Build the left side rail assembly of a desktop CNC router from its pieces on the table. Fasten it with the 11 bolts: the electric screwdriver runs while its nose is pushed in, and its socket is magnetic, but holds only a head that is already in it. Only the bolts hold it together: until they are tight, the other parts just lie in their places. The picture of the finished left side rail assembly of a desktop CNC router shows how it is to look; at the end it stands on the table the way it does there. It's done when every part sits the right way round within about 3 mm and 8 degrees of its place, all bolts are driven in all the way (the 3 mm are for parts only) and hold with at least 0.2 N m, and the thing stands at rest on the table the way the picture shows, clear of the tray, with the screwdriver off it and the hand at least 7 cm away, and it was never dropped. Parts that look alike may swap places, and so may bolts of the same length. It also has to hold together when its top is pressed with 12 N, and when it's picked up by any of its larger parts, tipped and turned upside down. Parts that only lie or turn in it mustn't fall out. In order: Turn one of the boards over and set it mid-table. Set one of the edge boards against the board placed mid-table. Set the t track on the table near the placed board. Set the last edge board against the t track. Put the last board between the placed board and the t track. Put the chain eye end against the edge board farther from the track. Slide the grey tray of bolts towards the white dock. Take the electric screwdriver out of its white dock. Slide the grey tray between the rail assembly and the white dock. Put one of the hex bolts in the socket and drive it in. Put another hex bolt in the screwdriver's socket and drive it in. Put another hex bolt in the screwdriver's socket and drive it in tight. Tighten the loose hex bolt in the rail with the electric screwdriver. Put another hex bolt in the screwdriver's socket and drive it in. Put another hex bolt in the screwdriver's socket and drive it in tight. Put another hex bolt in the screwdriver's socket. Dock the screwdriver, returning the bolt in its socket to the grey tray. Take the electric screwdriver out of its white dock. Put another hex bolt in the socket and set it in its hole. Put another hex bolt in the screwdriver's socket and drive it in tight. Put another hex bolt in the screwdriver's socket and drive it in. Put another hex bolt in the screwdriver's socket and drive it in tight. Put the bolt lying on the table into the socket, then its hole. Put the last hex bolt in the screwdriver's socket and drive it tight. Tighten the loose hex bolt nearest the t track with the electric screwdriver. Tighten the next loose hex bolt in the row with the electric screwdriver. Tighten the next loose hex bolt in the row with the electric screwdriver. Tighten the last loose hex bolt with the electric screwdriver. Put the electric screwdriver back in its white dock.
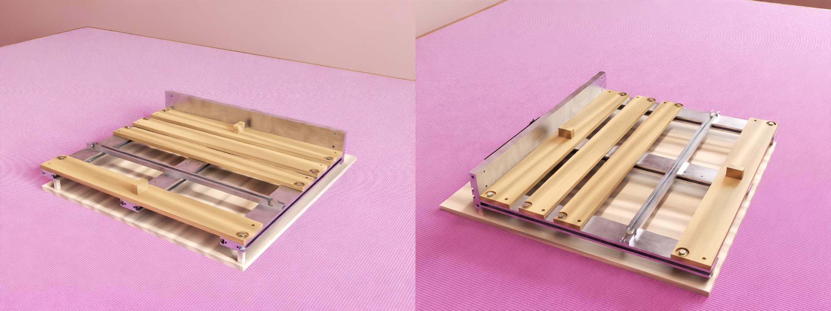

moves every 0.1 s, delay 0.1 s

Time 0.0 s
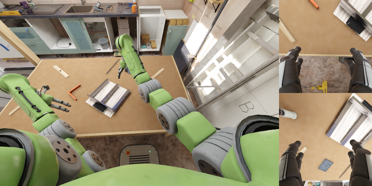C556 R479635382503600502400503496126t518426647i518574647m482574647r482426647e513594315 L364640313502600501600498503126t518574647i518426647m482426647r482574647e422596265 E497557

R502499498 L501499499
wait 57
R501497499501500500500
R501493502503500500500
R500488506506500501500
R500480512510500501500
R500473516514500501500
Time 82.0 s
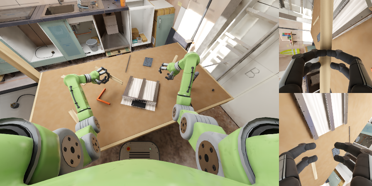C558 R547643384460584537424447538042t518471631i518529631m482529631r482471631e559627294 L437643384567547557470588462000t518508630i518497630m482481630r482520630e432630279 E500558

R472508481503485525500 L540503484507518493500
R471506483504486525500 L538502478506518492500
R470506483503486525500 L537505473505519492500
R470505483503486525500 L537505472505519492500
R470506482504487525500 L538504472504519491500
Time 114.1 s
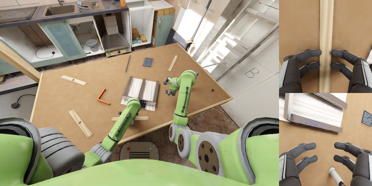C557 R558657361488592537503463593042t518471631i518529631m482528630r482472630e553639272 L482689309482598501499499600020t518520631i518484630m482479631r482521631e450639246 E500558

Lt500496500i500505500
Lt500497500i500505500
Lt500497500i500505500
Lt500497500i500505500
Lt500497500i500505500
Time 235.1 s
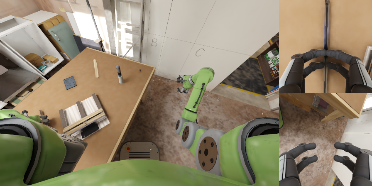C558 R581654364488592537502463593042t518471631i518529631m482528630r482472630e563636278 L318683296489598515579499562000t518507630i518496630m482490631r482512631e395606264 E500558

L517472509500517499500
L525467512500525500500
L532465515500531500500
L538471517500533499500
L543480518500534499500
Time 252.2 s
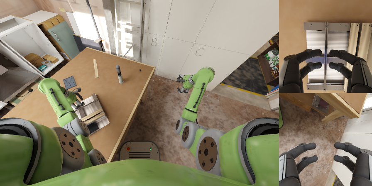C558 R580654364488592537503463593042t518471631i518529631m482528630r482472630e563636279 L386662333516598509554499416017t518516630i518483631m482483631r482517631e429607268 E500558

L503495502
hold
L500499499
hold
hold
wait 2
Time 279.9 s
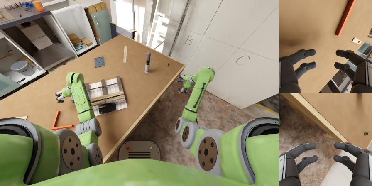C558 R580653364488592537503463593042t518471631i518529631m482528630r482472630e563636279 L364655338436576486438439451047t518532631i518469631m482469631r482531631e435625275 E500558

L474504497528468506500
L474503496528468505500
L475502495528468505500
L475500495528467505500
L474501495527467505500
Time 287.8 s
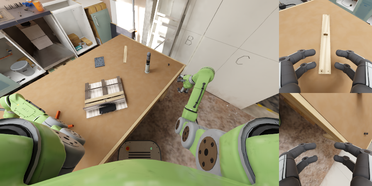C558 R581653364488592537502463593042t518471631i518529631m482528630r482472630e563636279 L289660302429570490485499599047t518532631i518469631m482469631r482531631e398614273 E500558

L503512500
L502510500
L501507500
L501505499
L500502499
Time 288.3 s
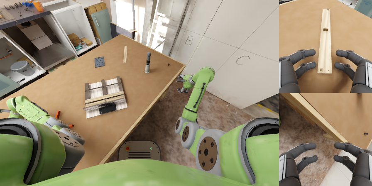C558 R581653364488592537502463593042t518471631i518529631m482528630r482472630e563636279 L290666302429570490485500599047t518532631i518469631m482469631r482531631e398616273 E500558

hold
hold
hold
Lm500499500r500501500
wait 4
L501499499t500495500i500506500m500506500r500495500
L502500499t500490500i500511500m500511500r500489500
L502501499t500498499i500504499m500504499r500496499
L502501498t500497499i500506498m500506498r500493498
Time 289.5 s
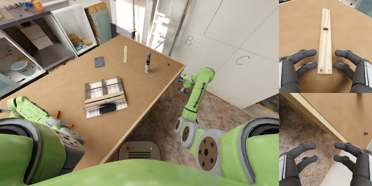C558 R581653364488592537502463593042t518471631i518529631m482528630r482472630e563636279 L290666302429570490485499599038t518527631i518473631m482473631r482528631e398616273 E500558

L503501498t500495498i500509496m500509496r500491496
Lt500493498i500510496m500510496r500490496
L502500498t500494498i500508497m500509497r500490496
L502500498i500504499
L503500498t500499500
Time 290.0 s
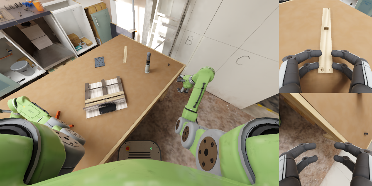C558 R581653364488592537502463593042t518471631i518529631m482528630r482472630e563636279 L290667302429570490485499599019t518520628i518485627m482477629r482524630e399616272 E500558

hold
hold
L502500499i500500501r500490497
Lt500502502i500493504m500503501r500496501
hold
Lt500502502m500503501r500495501
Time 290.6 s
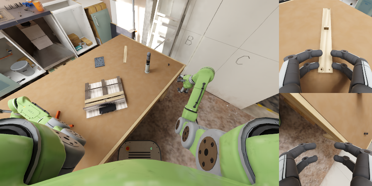C558 R581653364488592537502463593042t518471631i518529631m482528630r482472630e563636279 L291666302429570490485499599020t518519629i518483629m482477630r482524630e399617272 E500558

Lm500504500
Lr500494500
Lt500505500i500494500m500499500r500500499
L501499498t500511502i500488501m500492500r500507499
L501498498t500510501m500491499r500508498
Li500493500m500491499r500508499
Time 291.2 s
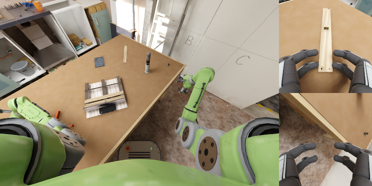C558 R581653364488592537502463593042t518471631i518529631m482528630r482472630e563636279 L291666302430570490485499599039t518528632i518473631m482473631r482527631e399617272 E500558

hold
Lt500501499m500499499r500502500
L501499499t500500499m500501500
L501502499r500499500
L501503499
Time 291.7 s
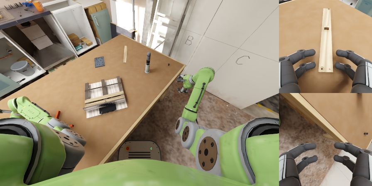C558 R581653364488592537502463593042t518471631i518529631m482528630r482472630e563636279 L291666302429570490485499599048t518532631i518468631m482468630r482532630e400617272 E500558

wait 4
Lm500501501
Lr500499501
hold
hold
Lt500497500i500504500m500504500r500496500
L501503499t500491500i500510500m500510500r500491500
Lt500500501i500501499m500502499r500498499
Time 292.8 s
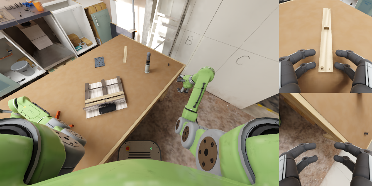C558 R581653364488592537503463593042t518471631i518529631m482528630r482472630e563636279 L291666302429570490485499599044t518530630i518470631m482469631r482530631e399617272 E500558

Lt500497499i500505498m500506498r500494498
L502502498t500495498i500508497m500509497r500490497
Lt500492497i500512496m500512496r500488496
L503501498i500509497m500509497
Lt500497499i500505499m500509498r500490497
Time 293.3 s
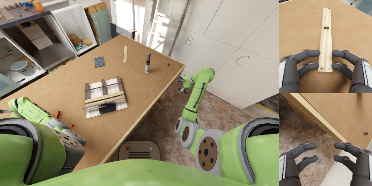C558 R581653364488592537502463593042t518471631i518529631m482528630r482472630e563636279 L291667301429570490485499599024t518521628i518482627m482476629r482524629e400617272 E500558

L503501498
L503501498
L503501498m500508497
hold
hold
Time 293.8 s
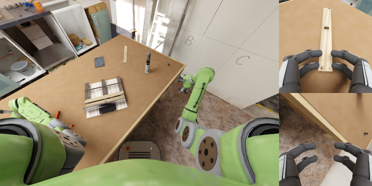C558 R581653364488592537502463593042t518471631i518529631m482528630r482472630e563636279 L292667301429570490485499599019t518519628i518485627m482477630r482524630e401618272 E500558

hold
hold
Lr500490496
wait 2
L505502497500500499500
L508502496500500497500
L514502494501500495500
L520502491501500494500
L524503489501500493500
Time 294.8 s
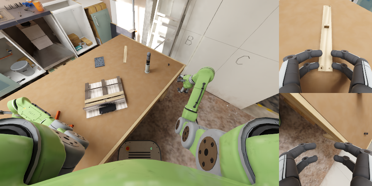C558 R581653364488592537502463593042t518471631i518529631m482528630r482472630e563636279 L296667300433573491485499599019t518519628i518485627m482477630r482524630e402619270 E500558

L527502488501500493500
L529502488501500493500
L528502488501500493500
L528502488501500492500
L528502488500500492500
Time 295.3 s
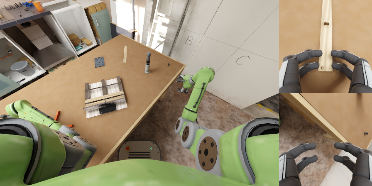C558 R581653364488592537503463593042t518471631i518529631m482528630r482472630e563636279 L310667294442581493486498599019t518519628i518485627m482477630r482524630e410623265 E500558

L528502488500500493500
L528503488501500493500
L528502488501500492500
L529502488501499492500i500499500
L528502489501499493500
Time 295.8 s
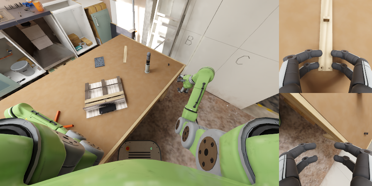C558 R581653364488592537503463593042t518471631i518529631m482528630r482472630e563636279 L325667289453588495486499599019t518519628i518485627m482477630r482524630e418626260 E500558

L528502489501500493500
L526502489501500493500
L523502490500500493500i500501500
L517502493500500495500
L511502495500500497500
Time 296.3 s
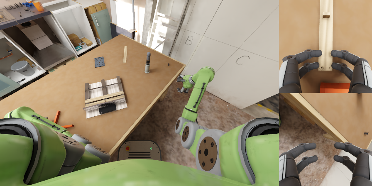C557 R580653364488592537503463593042t518471631i518529631m482528630r482472630e563636279 L338667284463593496486499599019t518519628i518484627m482477630r482524630e426627256 E500558

L506501497500500498500t500503501i500497501m500505498r500494498
L503502498t500508503i500490503m500498500r500501500
Lt500512504i500485504m500492501r500507501
Li500486503m500491501r500509501
L500500499m500492501r500509501
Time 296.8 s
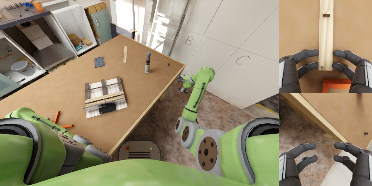C558 R581653364488592537503463593042t518471631i518529631m482528630r482472630e563636279 L341668283465593496486499599039t518529631i518474630m482474630r482526630e427627255 E500558

Lt500502500i500496500m500494501r500507501
Lt500500499m500495501r500505501
Lr500504501
Lr500503501
L500501499r500502501
Le503485499
Re500501501 Lm500499501r500501501
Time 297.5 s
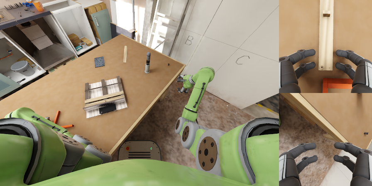C557 R580653364488592537503463593042t518471631i518529631m482528630r482472630e563636279 L340668283465594496486499599047t518531631i518468631m482467630r482534630e427627255 E500558

Lm500500501e501495500
Re501506503 Lm500502501r500498501
Le501497500
Lm500502500
Lr500498500
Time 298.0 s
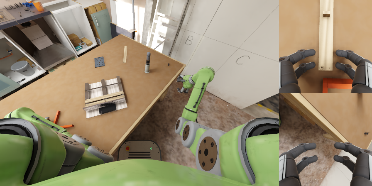C558 R580653364488592537503463593042t518471631i518529631m482528630r482471630e563636279 L340667283465594496486499599047t518531631i518468631m482467631r482534631e428624255 E500558

Lm500502500r500498500
hold
Lr500498500
hold
hold
hold
hold
hold
hold
Lr500499501
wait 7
Lm500500501
Lr500500501
hold
hold
hold
Lr500501500
hold
Lm500499500
hold
hold
hold
Lm500499501
hold
Lr500501501
L500498500m500498501
L500495500500501500500
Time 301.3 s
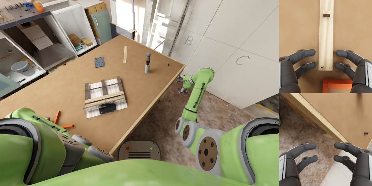C557 R580654364488592537503463593042t518471631i518529631m482528630r482472630e563636279 L340668283465594496486499599047t518531631i518468631m482469630r482531630e428624255 E500558

L499491500499505499500
L497487500497511499500t500498500i500503500m500503500r500497500
L495486500493520498500t500493500i500508500m500509500r500492500
L493488500490530496500t500489500i500512500m500512500r500488500
L491489500489537495500t500489499i500511500m500512499r500488499
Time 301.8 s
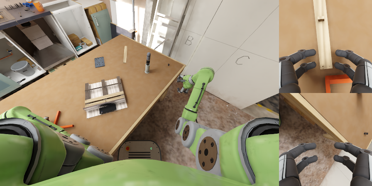C558 R581654364488592537503463593042t518471631i518529631m482528630r482472630e563636279 L339664283466594497503505600042t518529631i518471631m482470631r482530631e426622256 E500558

L490490500489540495500t500499499i500502499m500502498r500497498
L489490500489542495500t500498498i500504497m500505497r500495497
L489490500489542495500t500496498i500507496m500508496r500493496
L489491500489542496500t500494498i500508497r500492497
L490492500490543496500t500494499i500508498m500507498r500493498
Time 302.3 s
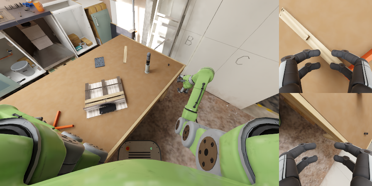C558 R581654364488592537503463593042t518471631i518529631m482528630r482472630e563636279 L333658282473596499570520568022t518520629i518482628m482482628r482518628e417618258 E500558

L490492500491543496500t500495499i500506499m500505499r500494499e484498503
L490493500492543496500t500502503i500495504m500495504r500505504
L490494500492543497500
L490493499492543497500t500504502
L491495498493543497500
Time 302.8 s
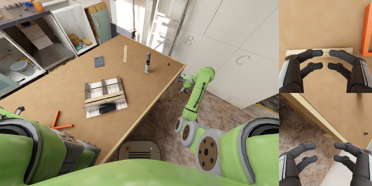C558 R581653364488592537502463593042t518471631i518529631m482528630r482472630e563636279 L325653283480598501598520492016t518516630i518485630m482484629r482515629e409615259 E500558

L491496499494543498500
L491497498494543498500
L491498498494543498500
L492500498495543498500
L492501497496544499500
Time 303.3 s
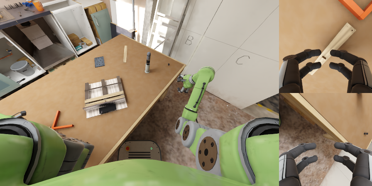C558 R581653364488592537502463593042t518471631i518529631m482528630r482472630e563636279 L319651284486599503561510422020t518518630i518482631m482482631r482518631e401612260 E500558

L492501497497544499500e488502499
Re500499500 L493501497497543500500
L493501498497544500500
L492501498498544501500
L492504497498543501500
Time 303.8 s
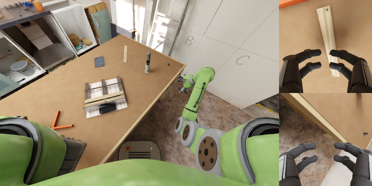C558 R581653364488592537502463593042t518471631i518529631m482528630r482472630e563636279 L314653285491599505484504401020t518518630i518482631m482482631r482518631e394611260 E500558

L492502497498543501500
L493503497499544501500
L493503498500543502500
L494503497501540502500
L495503496501536502500
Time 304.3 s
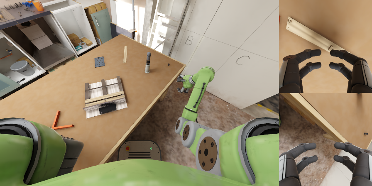C558 R581653364488592537502463593042t518471631i518529631m482528630r482472630e563636279 L311655285495600508417501444020t518518630i518482631m482482631r482518631e388609259 E500558

L497502497500527502500
L498500499500517502500
L500500499500508501500
hold
L501499499
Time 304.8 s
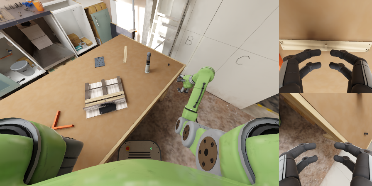C558 R581653364488592537502463593042t518471631i518529631m482528630r482472630e563636279 L310657284497599511401499485020t518518630i518482631m482482631r482518631e385607259 E500558

hold
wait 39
L501500499
L500503500
L500508501
L501513502
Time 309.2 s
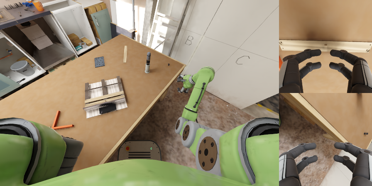C558 R581653364488592537502463593042t518471631i518529631m482528630r482472630e563636279 L310658284497599510401499484020t518518630i518482631m482482631r482518631e385608259 E500558

L501515501
L500514501
L500511500
L500508500
L501504500
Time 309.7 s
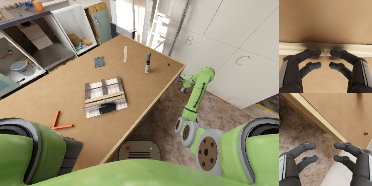C558 R581653364488592537502463593042t518471631i518529631m482528630r482472630e563636279 L310666285497599511401499485020t518518630i518482631m482482631r482518631e385609259 E500558

L501501500
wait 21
Lt500497500i500502500m500502500r500498500
Lt500494500i500505500m500505500r500495500
L501500499
Lt500496500i500505500m500505500r500495500
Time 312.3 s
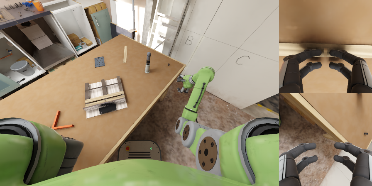C558 R581653364488592537502463593042t518471631i518529631m482528630r482472630e563636279 L310667285497599511401499484016t518515631i518484631m482484631r482516631e385609259 E500558

L500499499t500497500i500505500m500505500r500495500
Li500505500m500505500r500495500
Lt500497500i500502500m500505500r500495500
Lt500501500i500499500m500505500r500495500
L501499499t500501500i500501500m500503500r500497500
